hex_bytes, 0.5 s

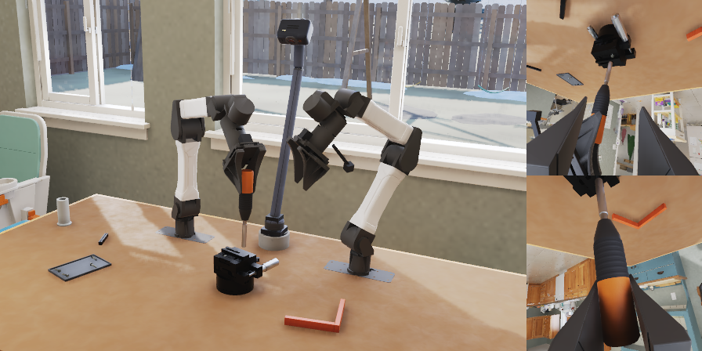R -36 450 1408, 34 68 -65, 87 4 49, 36. L 114 437 1436, -63 76 -18, 28 0 -96, 64. Camera 728, 1 28 96, 100 -2 0

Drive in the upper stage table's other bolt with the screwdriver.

8488318567EE8157EFA7880080080080080080026C
